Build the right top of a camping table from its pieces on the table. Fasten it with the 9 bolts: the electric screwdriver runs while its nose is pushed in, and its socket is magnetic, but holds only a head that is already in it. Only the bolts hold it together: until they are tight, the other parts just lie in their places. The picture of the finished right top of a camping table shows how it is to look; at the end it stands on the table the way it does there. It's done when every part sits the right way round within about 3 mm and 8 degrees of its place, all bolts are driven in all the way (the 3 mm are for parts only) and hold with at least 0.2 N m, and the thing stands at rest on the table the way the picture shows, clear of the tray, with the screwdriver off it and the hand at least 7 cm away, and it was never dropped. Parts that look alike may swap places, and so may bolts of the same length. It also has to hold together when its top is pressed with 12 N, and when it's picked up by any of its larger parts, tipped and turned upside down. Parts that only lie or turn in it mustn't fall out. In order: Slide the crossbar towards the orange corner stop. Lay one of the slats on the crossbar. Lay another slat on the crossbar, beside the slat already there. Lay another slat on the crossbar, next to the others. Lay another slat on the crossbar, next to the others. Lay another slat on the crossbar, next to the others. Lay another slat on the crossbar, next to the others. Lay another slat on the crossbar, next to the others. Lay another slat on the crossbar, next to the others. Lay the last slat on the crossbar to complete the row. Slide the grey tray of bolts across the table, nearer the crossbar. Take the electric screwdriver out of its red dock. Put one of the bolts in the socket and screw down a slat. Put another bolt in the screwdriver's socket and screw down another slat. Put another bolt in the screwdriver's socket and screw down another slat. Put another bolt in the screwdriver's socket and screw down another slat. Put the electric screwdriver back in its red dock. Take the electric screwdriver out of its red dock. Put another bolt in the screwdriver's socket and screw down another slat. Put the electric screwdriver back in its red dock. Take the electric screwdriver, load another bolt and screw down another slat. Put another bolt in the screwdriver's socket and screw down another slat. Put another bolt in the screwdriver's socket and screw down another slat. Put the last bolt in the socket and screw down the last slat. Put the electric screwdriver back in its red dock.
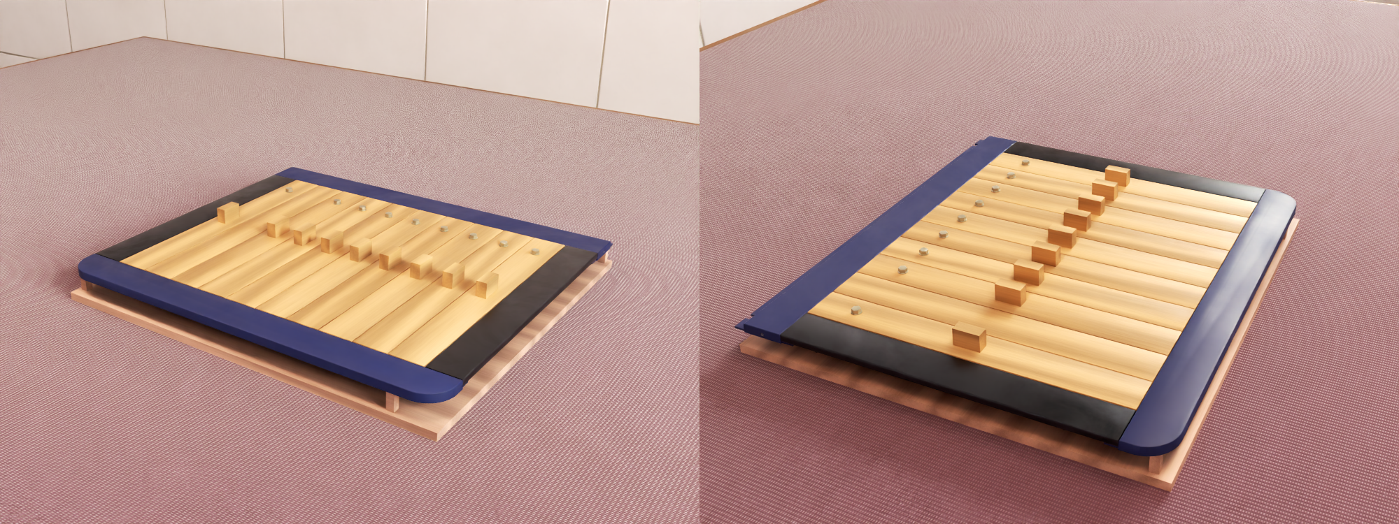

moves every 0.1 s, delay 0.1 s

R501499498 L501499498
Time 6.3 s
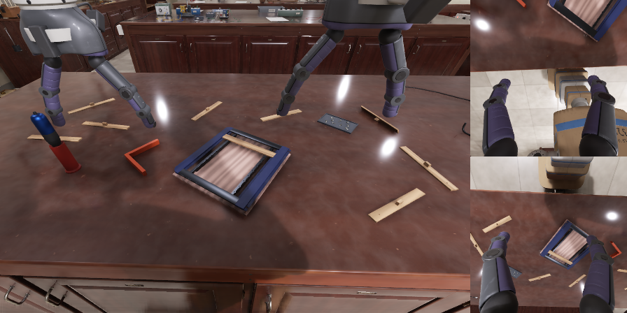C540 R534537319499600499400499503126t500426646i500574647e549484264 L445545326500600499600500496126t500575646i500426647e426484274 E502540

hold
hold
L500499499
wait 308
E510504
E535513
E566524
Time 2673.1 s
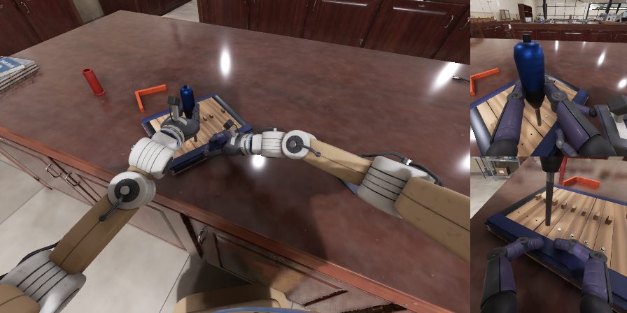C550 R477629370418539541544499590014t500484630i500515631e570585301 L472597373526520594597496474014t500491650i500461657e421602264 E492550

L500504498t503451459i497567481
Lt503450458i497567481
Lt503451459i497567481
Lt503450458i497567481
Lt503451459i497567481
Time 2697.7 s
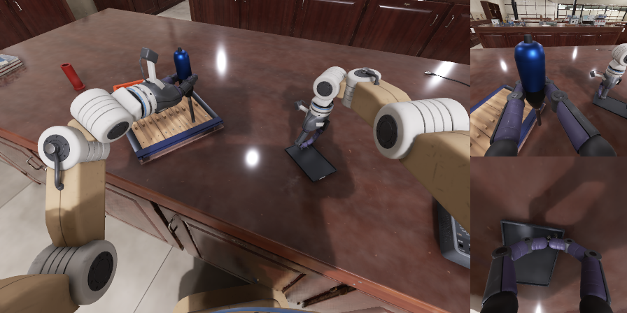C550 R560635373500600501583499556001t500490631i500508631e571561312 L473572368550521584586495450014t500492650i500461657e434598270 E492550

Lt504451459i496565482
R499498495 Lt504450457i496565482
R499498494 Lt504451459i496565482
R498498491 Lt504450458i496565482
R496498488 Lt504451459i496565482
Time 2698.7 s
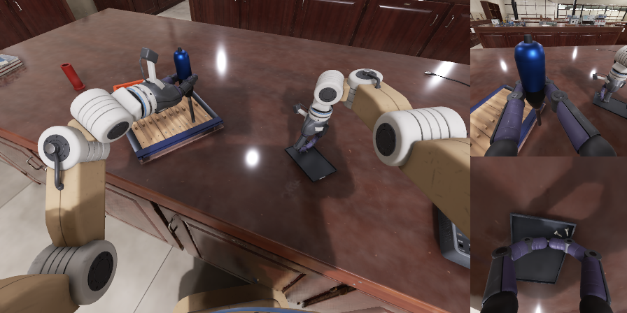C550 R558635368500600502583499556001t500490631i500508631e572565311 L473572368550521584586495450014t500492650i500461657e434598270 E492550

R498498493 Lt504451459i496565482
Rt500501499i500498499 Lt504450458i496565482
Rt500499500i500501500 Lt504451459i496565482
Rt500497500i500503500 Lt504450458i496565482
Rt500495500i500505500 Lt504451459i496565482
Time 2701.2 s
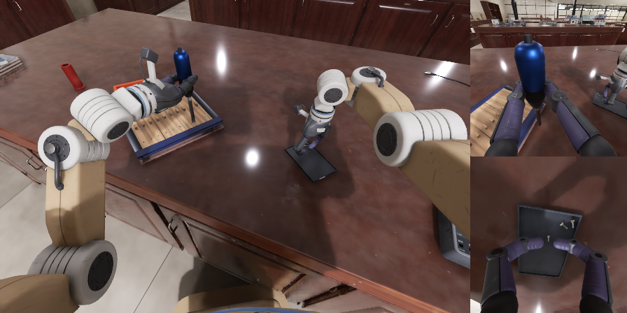C550 R558633365500600502583499556015t500484631i500515631e573565311 L473572368550521584586495450015t500492650i500461657e434598270 E492550

Lt504450457i496566482
Lt504451459i496566481
Lt504450458i496566481
Lt504451459i496566481
Lt504450458i496566481
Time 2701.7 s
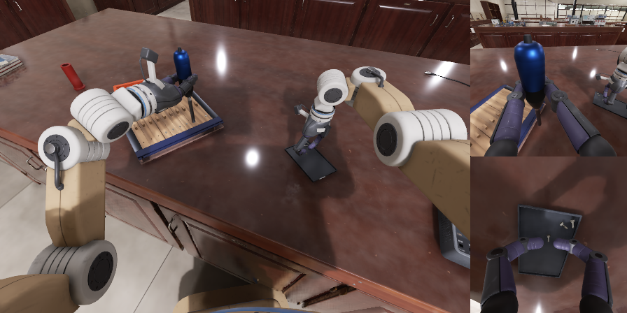C550 R558633365500600502583499556015t500484631i500515631e573565311 L473572368550521584586495450014t500491650i500461657e434598270 E492550

Lt504450459i496565481
Lt504450457i496565482
Lt504450459i496564482
Lt504450457i496564482
Lt504451459i496565482
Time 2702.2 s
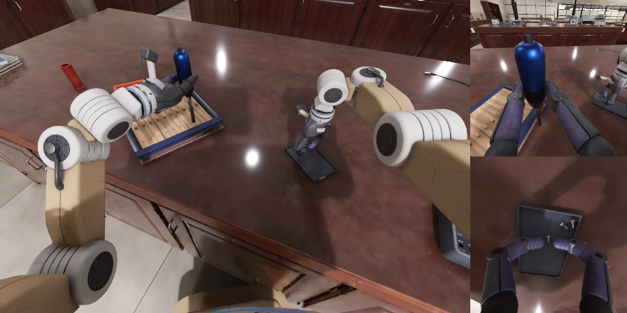C550 R558633365500600502583499556015t500484631i500515631e573565311 L473572368550521584586495450014t500492650i500461657e434598270 E492550

Lt504450457i496565482
Lt504451459i496565482
Lt504450458i496565482
Lt504451459i496565482
Lt504450458i496565482
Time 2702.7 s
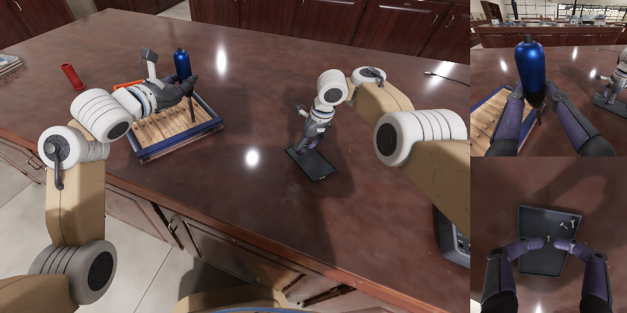C550 R558633365500600502583499556015t500484631i500515631e573565311 L473572368550521584586495450014t500492650i500461657e434598270 E492550

Lt504451459i496565482
Lt504450457i496565482
Lt504451459i496565482
R500498497 Lt504450458i496565482
R500500496 Lt504451459i496565482
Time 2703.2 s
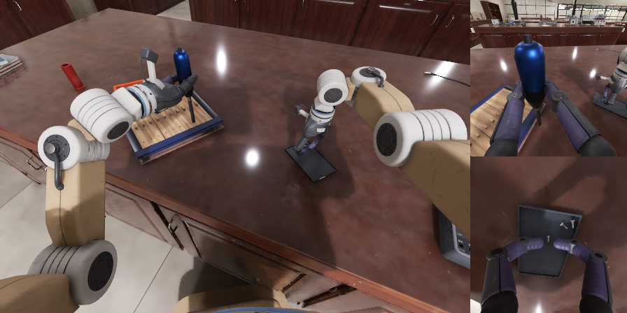C550 R558633365500600502583499556015t500484631i500515631e573565311 L473572368550521584586495450014t500491650i500461657e434598270 E492550

R500501496500501500500 Lt504450458i496565482
R499502497 Lt504451459i496565482
R499502498 Lt504450457i496565482
R499502498 Lt504451459i496564482
R500501497 Lt504450458i496565483
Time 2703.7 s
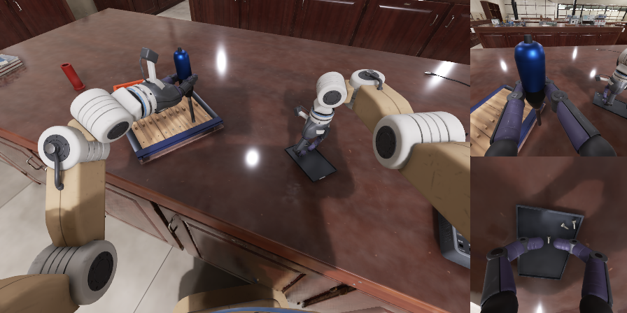C550 R558635365500600501584499555015t500484631i500515631e573566311 L473572368550521584586495450014t500491650i500461657e434598270 E492550

R500500497 Lt504451459i496565483
Lt504450458i496565483
R499499497 Lt504451459i496566482
R500500497 Lt504450458i496566482
R500500497 Lt504451459i496567482
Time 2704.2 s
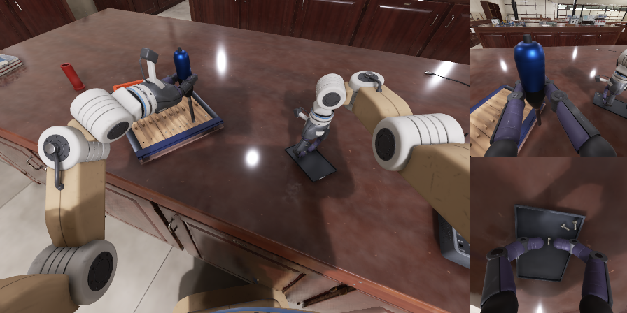C550 R558636365500600501584499555015t500484630i500515631e573567310 L473572368550521584586495450014t500491650i500461657e434598270 E492550

R500499498 Lt504450458i496566482
R500500497 Lt504451459i496566482
R500498497 Lt504450457i496566481
Lt504451459i496566481
Lt504450458i496566481
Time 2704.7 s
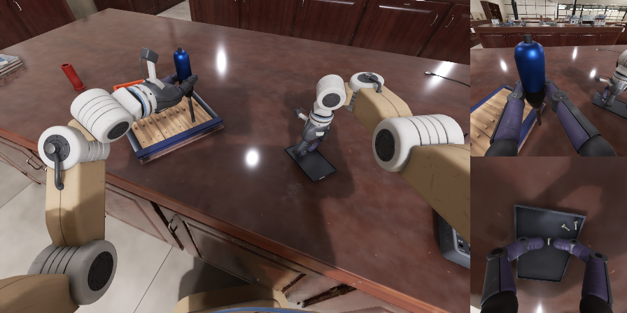C550 R558636365500600501584499555014t500484630i500515631e573567310 L473572368550521584586495450014t500491650i500461657e434598270 E492550

Lt504451459i496566481
Lt504450458i496566481
Lt504451459i496565481
Lt504450457i496565481
Lt504451459i496565482
Lt504450458i496565482
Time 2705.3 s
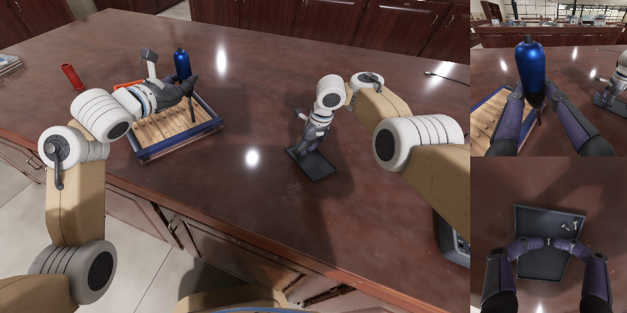C550 R558636365500600501584499555014t500484630i500515631e573567310 L473572368550521584586495450013t500492650i500462657e434598270 E492550

Rt500500499 Lt504451459i496565482
R499500498 Lt504450458i496565482
R499502498t500503500i500498500 Lt504451459i496565482
Rt500503499i500496498 Lt504450458i496565482
R499502497t500506498i500491496 Lt504451459i496565482
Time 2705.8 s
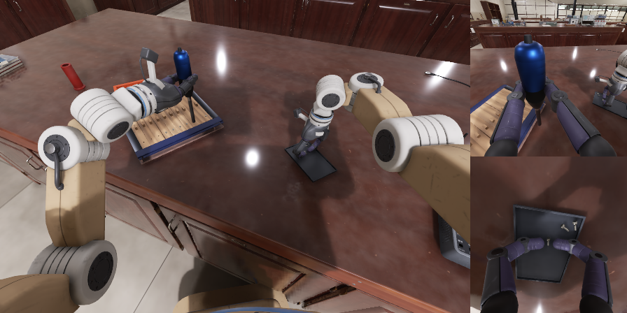C550 R558637365500600502584499555012t500486629i500514630e573568310 L473572368550521584586495450014t500492650i500461657e434598270 E492550

R500504497t500508496i500487493 Lt504450458i496565482
R500504497 Lt504451459i496565482
Rt500503500i500494498 Lt504450458i496565482
R500503497t500501502i500498501 Lt504451459i496565482
R500505497t500499503i500500502 Lt504450458i496565482
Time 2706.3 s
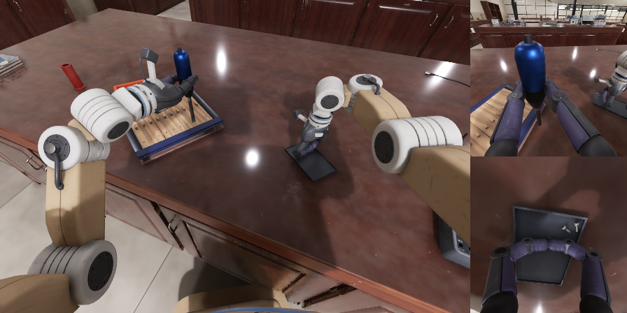C550 R558637365500600502584499555000t500492626i500507626e573568310 L473572368550521584586495450014t500492650i500461657e435598270 E492550

Rt500498503i500502502 Lt504451459i496565482
Ri500503503 Lt504450458i496565482
R500506497 Lt504451459i496565482
Rt500499503i500500502 Lt504450458i496565482
Rt500500503i500499502 Lt504451459i496565482
Rt500501502i500498501 Lt504450458i496565482
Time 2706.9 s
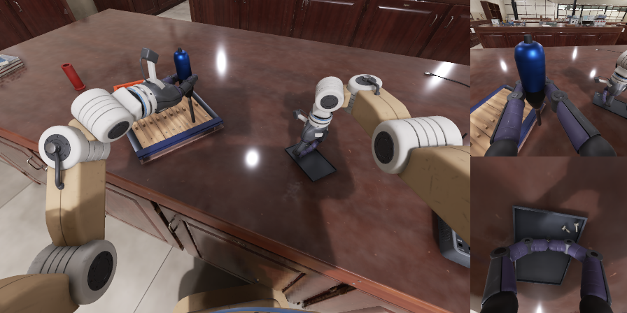C550 R558638366500600502583499555000t500491625i500507626e573568311 L473572369550521584586495450014t500492650i500461657e435598271 E492550

Lt504451459i496565482
R500505497t500502502i500497501 Lt504450458i496565482
Ri500496500 Lt504451459i496565482
Rt500503501i500495499 Lt504450458i496565482
Ri500494499 Lt504451459i496565482
Rt500504500i500494498 Lt504450458i496565482
Lt504451459i496565482
Lt504450458i496565482
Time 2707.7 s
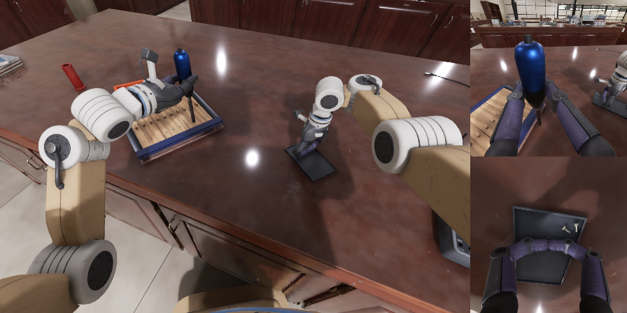C550 R558637366500600502583499555000t500492626i500507626e573568311 L473572369550521584586495450014t500492650i500461657e435598271 E492550

Lt504451459i496565482
Lt504450458i496565482
Re499509496 Lt504451459i496565482
Lt504450458i496565482
R500503496 Lt504451459i496565482
R500502496 Lt504450458i496565482
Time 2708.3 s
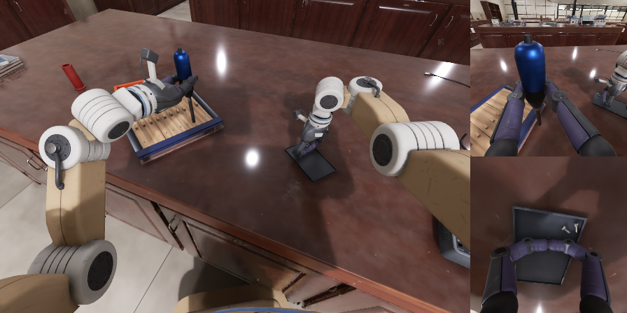C550 R558638366500600502584499555000t500492625i500507626e573570310 L473572369550521584586495450014t500492650i500461657e435598271 E492550

R500501497 Lt504451459i496565482
R500500496 Lt504450458i496565482
R500500496t500501501i500497500 Lt504451459i496566482
R500500497t500499502i500500501 Lt504450458i496566482
R500499497 Lt504451459i496566482
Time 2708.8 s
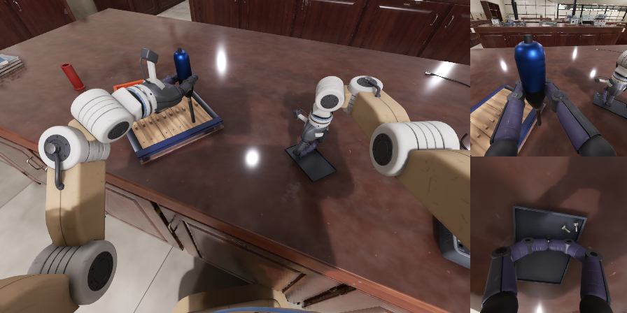C550 R558637365500600502584499555000t500492627i500507627e573570310 L473572368550521584586495450014t500491650i500461657e434598270 E492550

Ri500499500 Lt504450458i496566481
Rt500501501i500497500 Lt504451459i496567481
Rt500502500i500496499 Lt504450458i496567481
Rt500503500i500495499 Lt504451459i496566481
R500499496t500504499i500494497 Lt504450457i496566481
Ri500493497 Lt504451459i496566481
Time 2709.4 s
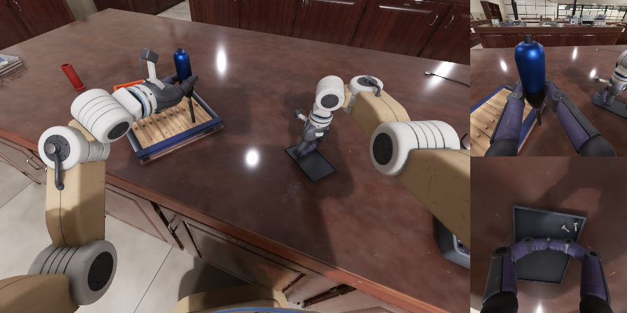C550 R558637365500600502584499555000t500492627i500507628e573570310 L473572368550521584586495450014t500492650i500461657e435598270 E492550

Rt500505498i500492496 Lt504450458i496566481
R499499497i500491495 Lt504451459i496566481
Rt500506497 Lt504450458i496566481
Ri500490494 Lt504451459i496566481
R499502497t500507496i500489494 Lt504450458i496566481
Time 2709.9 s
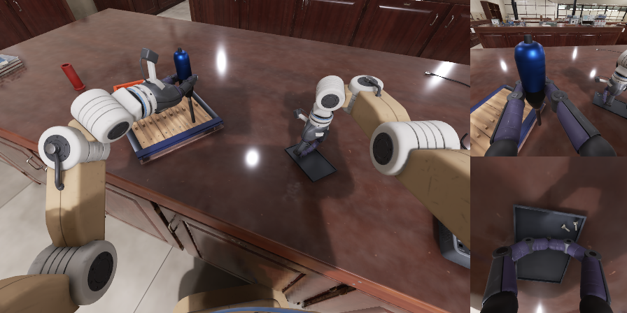C550 R558637365500600502584499555000t500492628i500507628e572570310 L473572368550521584586495450014t500492650i500461657e434598270 E492550

Ri500488493 Lt504451459i496566481
R500501497t500508496 Lt504450457i496566481
Ri500487492 Lt504451459i496566481
Rt500509495i500486492 Lt504450458i496566481
R500500497i500486491 Lt504451459i496566481
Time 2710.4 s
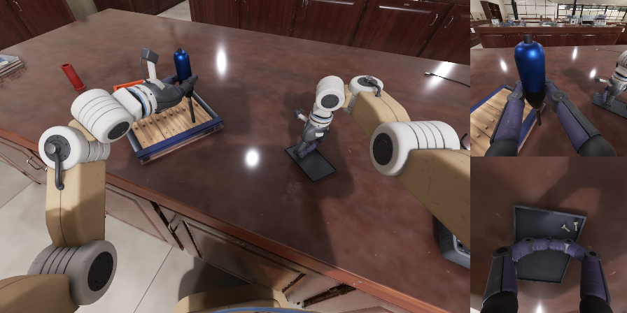C550 R558637365500600502584499555000t500493628i500507628e573570310 L473572369550521584586495450014t500491650i500461657e435598270 E492550

Ri500485491 Lt504450458i496566481
Rt500510494i500484490 Lt504451459i496566481
Lt504450458i496566481
Rt500511493i500483489 Lt504451459i496566481
Ri500483488 Lt504450457i496566481
R500499497i500482488 Lt504451459i496566481
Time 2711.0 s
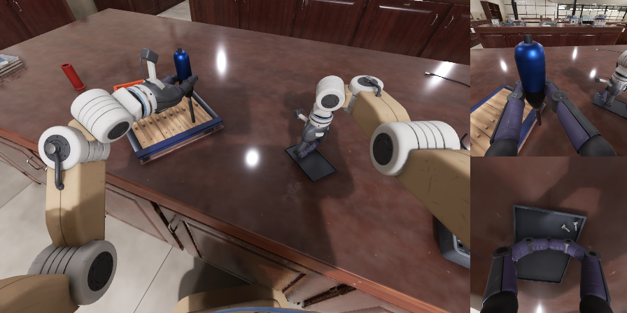C550 R558637365500600502584499555000t500493628i500507628e573570310 L473572368550521584586495450014t500492650i500461657e434598270 E492550

Rt500512492i500481487 Lt504450458i496566481
Ri500481486 Lt504451459i496566481
R499499497t500512492i500480486 Lt504450458i496566481
R499498497t500513491i500480485 Lt504451459i496566481
R499496497i500479484 Lt504450458i496566481
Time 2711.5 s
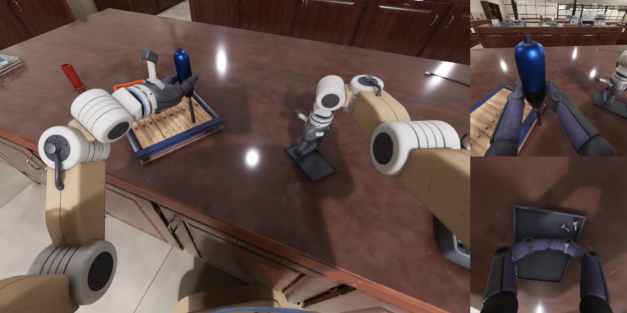C550 R558637365500600502584499555000t500493628i500506629e573569310 L473572368550521584586495450014t500492650i500461657e434598270 E492550

R500494497t500514490i500478483 Lt504451459i496566481
R500493497 Lt504450457i496566481
R499492497i500478482 Lt504451459i496566481
R499493497 Lt504450458i496566481
R499494497 Lt504451459i496566481
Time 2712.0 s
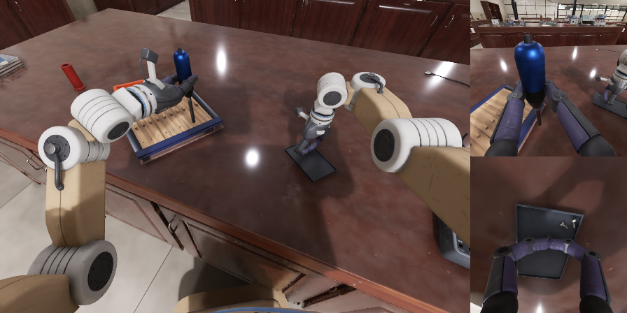C550 R558634365500600502584499555000t500493628i500506629e572568310 L473572368550521584586495450014t500491650i500461657e434598270 E492550

Lt504450458i496566481
Lt504451459i496566481
R499497498 Lt504450458i496566481
Lt504451459i496566481
Lt504450458i496566481
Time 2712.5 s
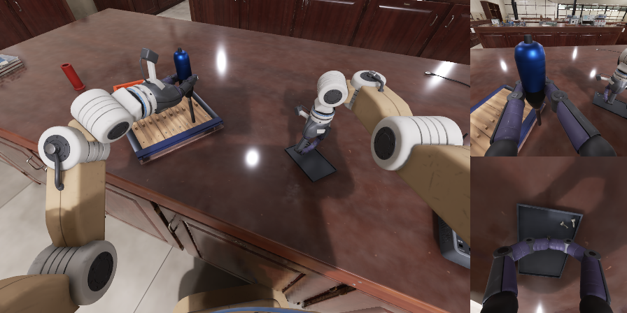C550 R558634365500600501584499555000t500493628i500506629e572567310 L473572368550521584586495450014t500492650i500461657e434598270 E492550

R500498497 Lt504451459i496566481
Lt504450458i496566481
Lt504451459i496566481
Lt504450458i496566481
Lt504451459i496566481
Lt504450458i496566481
Lt504451459i496566481
Lt504450458i496566481
Lt504451459i496566481
Lt504450458i496566481
Lt504451459i496566481
Lt504450458i496566481
Lt504451459i496566481
Lt504450458i496566481
Lt504451459i496566481
Lt504450458i496566481
Lt504451459i496566481
Lt504450458i496566481
Lt504451459i496566481
Lt504450458i496566481
Lt504451459i496566481
Lt504450458i496566481
Lt504451459i496566481
Lt504450458i496566481
Lt504451459i496566481
Lt504450458i496566481
R499500498 Lt504451459i496566481
R499501498 Lt504450458i496566481
R499502497 Lt504451459i496566481
R499502497 Lt504450458i496566481
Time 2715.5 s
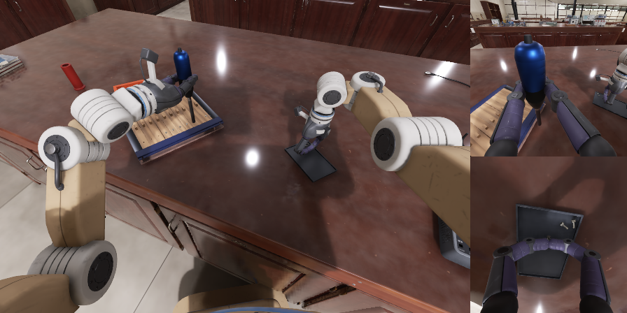C550 R558635365500600501584499555000t500493628i500506629e572568310 L473572368550521584586495450014t500492650i500461657e434598270 E492550

Lt504451459i496566481
Lt504450458i496566481
R500498498 Lt504451459i496566481
Rt500513490 Lt504450458i496566481
Lt504451459i496566481
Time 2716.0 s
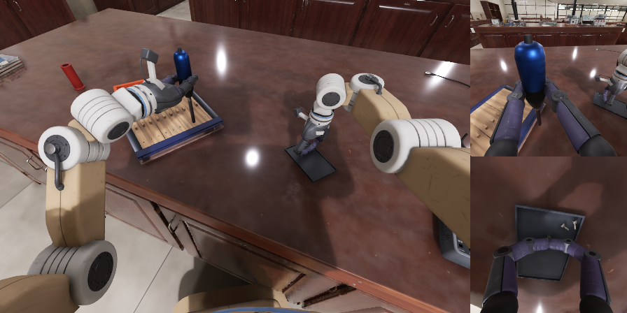C550 R558636365500600501584499555000t500493628i500506629e572569310 L473572368550521584586495450014t500492650i500461657e434598270 E492550

Lt504450458i496566481
Rt500507496i500487492 Lt504451459i496566481
Rt500501500i500499500 Lt504450458i496566481
R499497497t500498500i500502500 Lt504451459i496566481
Rt500496500i500504500 Lt504450458i496566481
Rt500492500i500507500 Lt504451459i496566481
Rt500494501i500507501 Lt504450458i496566481
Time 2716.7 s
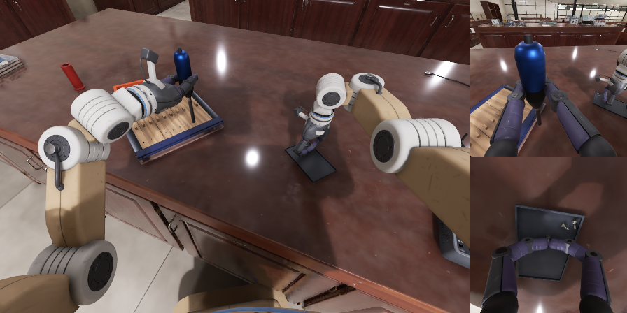C550 R558635365500600501584499555002t500490629i500509629e572569310 L473572368550521584586495450014t500492650i500461657e434598270 E492550

Rt500496501 Lt504451459i496566481
Lt504450458i496566481
R500497497i500501501 Lt504451459i496566481
R500496497 Lt504450458i496566481
R500495498 Lt504451459i496566481
R499493498 Lt504450458i496566481
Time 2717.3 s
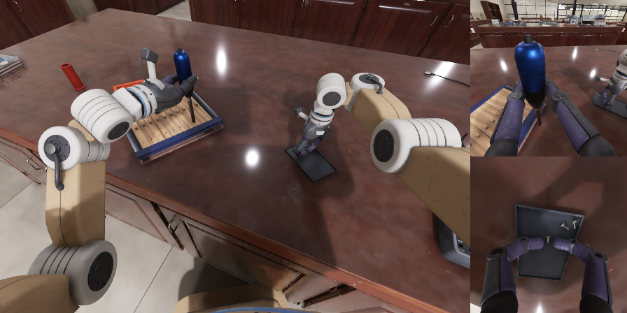C550 R558635365500600501584499555014t500485630i500515631e572568310 L473572368550521584586495450014t500492650i500461657e434598270 E492550

R499492497 Lt504451459i496566481
R499493497 Lt504450458i496566481
R500495497 Lt504451459i496566481
Lt504450458i496566481
Lt504451459i496566481
